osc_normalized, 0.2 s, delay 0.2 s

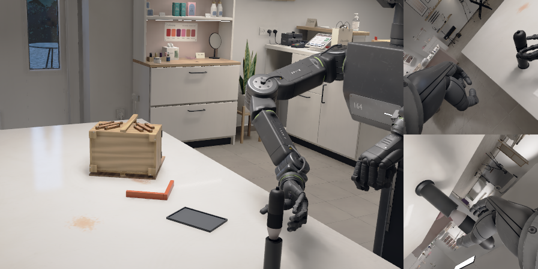R 567 164 135, 95 25 -18, -27 95 -15, 66, tips 13 0 105, 17 79 105, 3 78 105, -11 79 102, -23 77 91. L 518 381 272, 0 0 -100, -98 17 0, 4, tips 14 -28 90, 15 -51 92, 5 -37 62, -8 -34 56, -18 -33 50. Base. Camera 1260 1041 622, -47 -85 -26, -88 47 4

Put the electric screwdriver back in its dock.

[-0.098, -0.024, 0.002, 0.000, 0.000, 0.000, -0.64, 0.000, 0.000, 0.000, 0.000, 0.000, 0.000, 0.000, 0.000, 0.000, 0.000, 0.000, 0.000, 0.000, 0.000, 0.000, 0.000, 0.000, 0.000, 0.000, 0.000, 0.000, 0.91, 0.000, 0.000, 0.000, 0.000, 0.000, 0.000, 0.000, 0.000, 0.000, 0.000, 0.000, 0.000, 0.000, 0.000, 0.000, 0.000, 0.000, 0.000]
